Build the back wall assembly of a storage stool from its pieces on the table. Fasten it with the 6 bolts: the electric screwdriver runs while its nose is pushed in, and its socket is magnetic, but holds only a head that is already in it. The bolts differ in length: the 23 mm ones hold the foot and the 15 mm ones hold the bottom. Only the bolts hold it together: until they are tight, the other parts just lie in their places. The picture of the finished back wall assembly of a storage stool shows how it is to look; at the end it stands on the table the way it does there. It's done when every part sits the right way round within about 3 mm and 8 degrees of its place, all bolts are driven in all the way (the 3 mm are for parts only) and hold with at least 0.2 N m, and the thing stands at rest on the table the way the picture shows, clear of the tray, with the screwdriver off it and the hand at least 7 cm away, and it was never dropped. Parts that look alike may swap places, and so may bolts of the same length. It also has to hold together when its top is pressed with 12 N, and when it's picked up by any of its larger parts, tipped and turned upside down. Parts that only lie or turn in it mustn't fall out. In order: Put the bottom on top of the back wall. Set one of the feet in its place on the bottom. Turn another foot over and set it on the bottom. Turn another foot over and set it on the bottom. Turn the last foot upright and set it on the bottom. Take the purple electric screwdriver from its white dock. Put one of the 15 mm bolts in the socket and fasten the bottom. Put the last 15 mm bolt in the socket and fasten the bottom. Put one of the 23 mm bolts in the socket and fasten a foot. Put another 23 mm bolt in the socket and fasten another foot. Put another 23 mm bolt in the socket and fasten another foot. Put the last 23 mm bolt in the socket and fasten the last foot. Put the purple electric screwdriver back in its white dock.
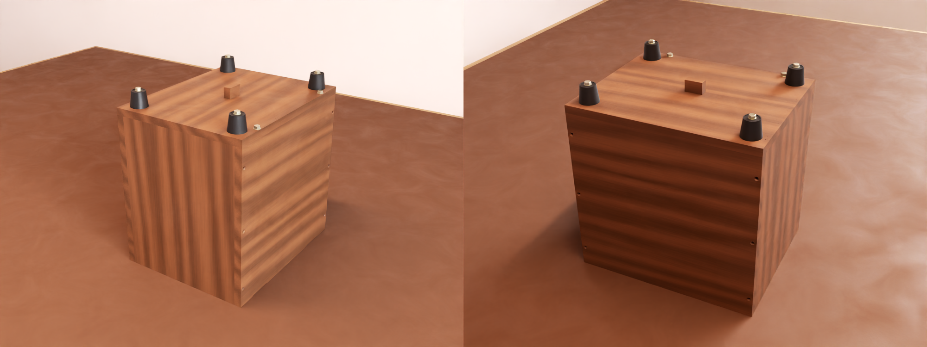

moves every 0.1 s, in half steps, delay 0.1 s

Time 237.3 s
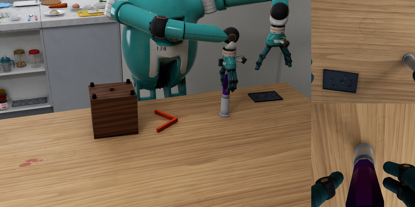C527 R577682662500600500529500404051t500465646i512534647m488534647e503615668 L625655658501600500404501474126t500575645i512426647m488426647e638591731

R498514500500496500500
R500520500500496500500
R500524502500496500500
R500522500500496500500
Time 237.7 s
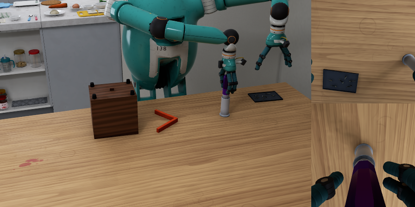C527 R577685662500600500531500405051t500465646i512534647m488534647e503616668 L625655658501600500404501474126t500575645i512426647m488426647e638591731

R500514500
R500506500
hold
Rt500501500i500499500m500499500
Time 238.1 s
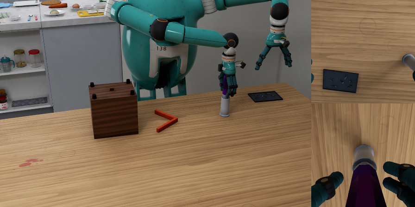C527 R577688662500600500532500405051t500465646i512534647m488534647e504618669 L625655658501600500404501474126t500575645i512426647m488426647e638591731

Rt500505500i500495500m500495500
hold
Rt500505500i500495500m500495500
Rt500505500i500495500m500495500
Rt500505500i500495500m500495500
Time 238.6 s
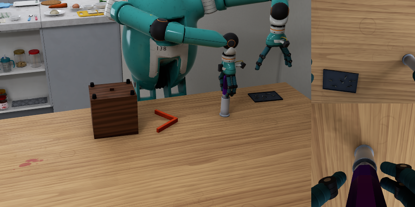C527 R577688662500600500532500405043t500470646i512530647m488530647e504618669 L625655658501600500404501474126t500575645i512426647m488426647e638591731

Rt500505500i500495500m500495500
Rt500505500i500495500m500495500
Rt500505500i500495500m500495500
Rt500505500i500495500m500495500
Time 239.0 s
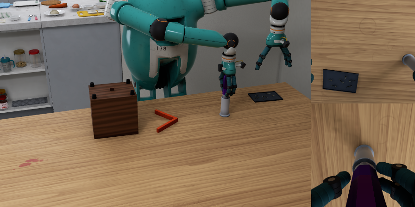C527 R577688662500600500532500405031t500475646i512524647m488524647e504618669 L625655658501600500404501474126t500575645i512426647m488426647e638591731

Rt500505500i500495500m500499500
Rt500501500i500495500
Rt500507498i500495499m500493498
Rt500517493i500487495m500484495
